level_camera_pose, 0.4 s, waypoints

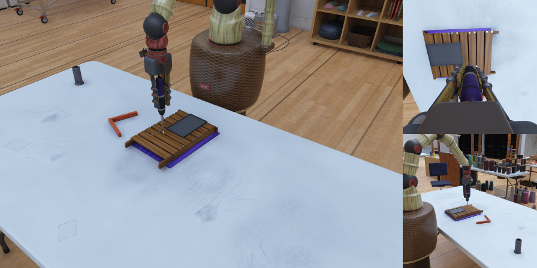R -151 642 1123, 0 100 -3, -65 -3 -76, 29. Base. Camera 828, 0 58 82, 100 0 0
R462661531500600497435497424029 B500500500

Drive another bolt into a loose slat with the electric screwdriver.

R474657532500600497435497424000
